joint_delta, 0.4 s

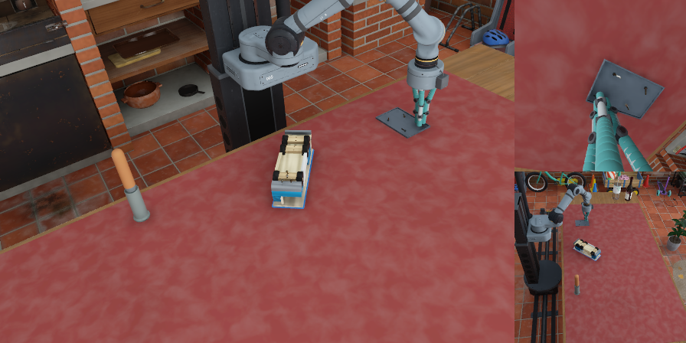R joints -6 -39 47 91 -13 49 54, 509 313 20, 0 0 -100, -36 -93 0, 4. Torso joints 677. Base. Camera 1436 -639 906, -72 29 -63, 46 88 -13

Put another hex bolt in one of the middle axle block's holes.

R500509496503497505554496
